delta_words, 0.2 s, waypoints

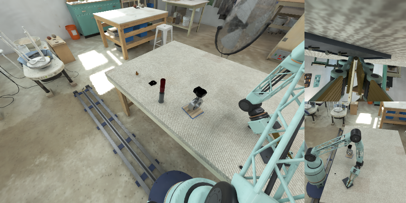R 744 648 132, 36 35 -87, 92 0 38, 8. Base. Head 12 50. Camera 675, 0 77 64, 100 0 0

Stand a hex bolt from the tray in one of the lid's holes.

R left 10 up 40 away 10 tipaway 0 close 2 B500501500 E498501
